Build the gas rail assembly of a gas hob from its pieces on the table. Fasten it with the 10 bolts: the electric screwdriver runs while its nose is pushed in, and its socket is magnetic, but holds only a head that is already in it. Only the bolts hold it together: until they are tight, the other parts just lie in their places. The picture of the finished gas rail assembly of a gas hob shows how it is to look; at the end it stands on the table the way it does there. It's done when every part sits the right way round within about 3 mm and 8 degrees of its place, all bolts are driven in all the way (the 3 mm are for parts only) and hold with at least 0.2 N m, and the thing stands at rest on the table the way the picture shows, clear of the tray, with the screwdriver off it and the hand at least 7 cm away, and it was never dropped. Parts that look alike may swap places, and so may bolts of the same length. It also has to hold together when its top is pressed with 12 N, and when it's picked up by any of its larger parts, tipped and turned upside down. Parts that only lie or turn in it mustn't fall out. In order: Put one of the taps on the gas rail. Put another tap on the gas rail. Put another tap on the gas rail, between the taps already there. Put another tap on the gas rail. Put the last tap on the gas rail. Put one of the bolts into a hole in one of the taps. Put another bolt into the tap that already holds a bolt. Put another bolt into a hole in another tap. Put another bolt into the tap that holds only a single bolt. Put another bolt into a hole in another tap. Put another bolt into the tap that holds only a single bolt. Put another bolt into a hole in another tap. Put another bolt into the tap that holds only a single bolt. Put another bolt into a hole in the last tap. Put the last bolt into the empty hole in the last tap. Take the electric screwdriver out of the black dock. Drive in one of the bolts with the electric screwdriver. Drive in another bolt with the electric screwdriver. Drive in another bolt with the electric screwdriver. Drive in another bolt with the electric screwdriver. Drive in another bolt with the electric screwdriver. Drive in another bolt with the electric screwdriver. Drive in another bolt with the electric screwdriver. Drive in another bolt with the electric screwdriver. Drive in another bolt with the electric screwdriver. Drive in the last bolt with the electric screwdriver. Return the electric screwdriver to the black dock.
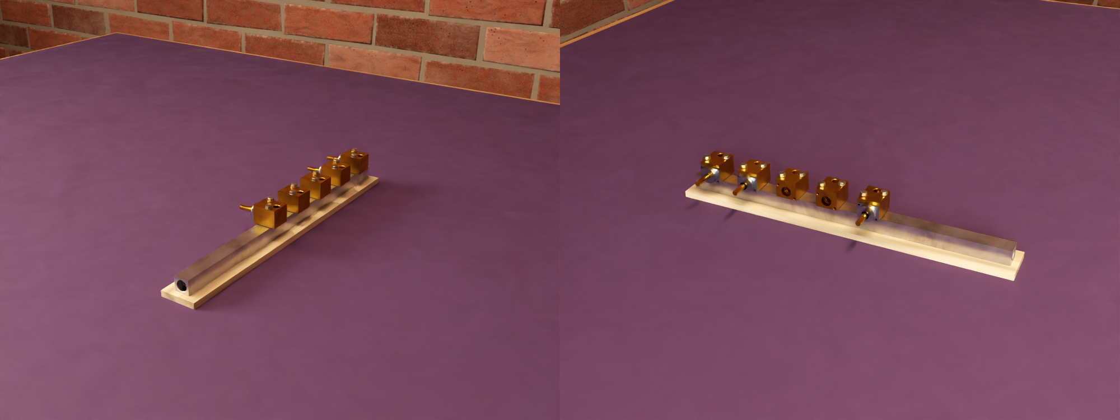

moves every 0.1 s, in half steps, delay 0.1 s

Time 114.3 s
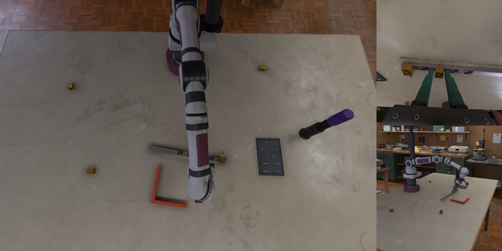C572 R513685283509589545402500519028

R504454502499498498500
R523448520497488493500
R548454544497476484532
R558468556497464477500
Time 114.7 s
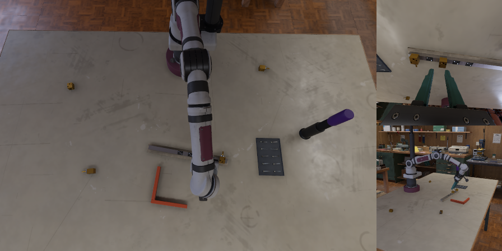C572 R517676285509589544401504512028

R557482554495458471500
R553492550493454469500
R552496548495454468500
R552498548495454468500
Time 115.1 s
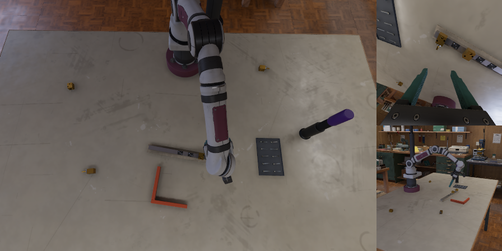C572 R529673296513589543405524481060

R552500548495454468500
R550500549495454468500
R550498549496454467500
R550498549496454467500
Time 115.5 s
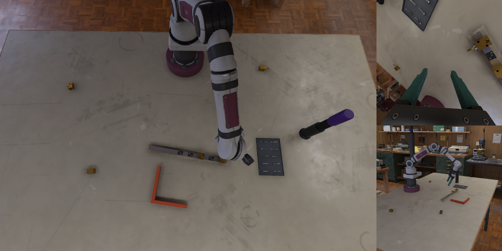C572 R540673307519587545424542450060

R550498549496454467500
R550500549496454467500
R549500551498454466500
R547500552498454466500
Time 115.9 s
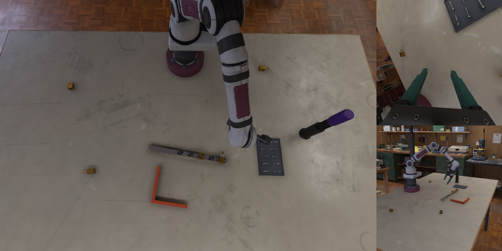C572 R551672317523584550457554428060

R545500553498456466500
R544500554498456466500
R544500557500456464500
R542500559501456463500
